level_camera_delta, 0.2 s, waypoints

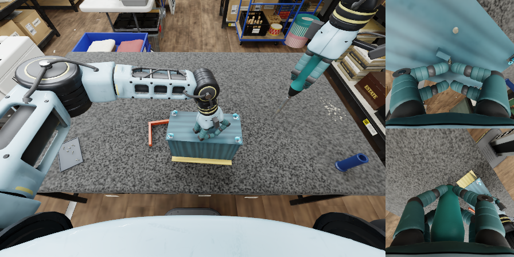R 292 279 328, 0 100 1, -71 1 -70, 7, tips 21 -11 128, 19 12 129, -19 7 128, -19 -10 128. L 72 494 285, 20 98 -8, 87 -14 46, 2, tips 19 9 109, 19 -9 109, -19 -9 109, -19 9 109. Base. Head 0 58. Camera 1438, 0 85 53, 100 0 0

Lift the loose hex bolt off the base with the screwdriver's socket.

R500499500499501499493t497519490i500468478m500473481r500528481 L499500500500500500498t500496498i500505498m500505498r500495498 B500500500
